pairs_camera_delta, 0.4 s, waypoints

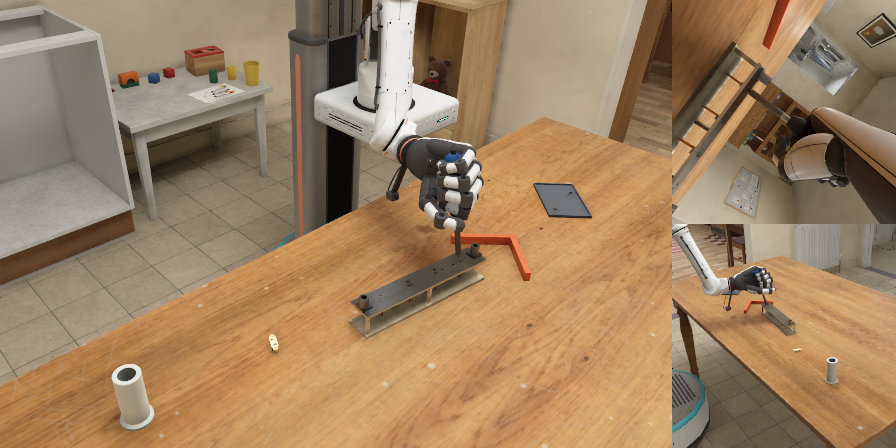R 182 -13 1008, -25 52 -82, 97 14 -21, 0, tips 49 92 145, 29 59 90, 8 56 92, -14 51 86, -30 48 82. Base. Camera 717, 1 -84 -55

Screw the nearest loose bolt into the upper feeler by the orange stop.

position x=+13 y=+15 z=-9 rotation rx=+8.6 ry=-3.1 rz=+4.5 thumb thumb_x=+0 thumb_y=+0 thumb_z=+0 index index_x=+0 index_y=+3 index_z=-4 middle middle_x=+0 middle_y=+10 middle_z=-7 ring ring_x=-2 ring_y=+9 ring_z=-8 little little_x=-1 little_y=+7 little_z=-10 | base forward=+0 left=+0 turn_left=+0.0
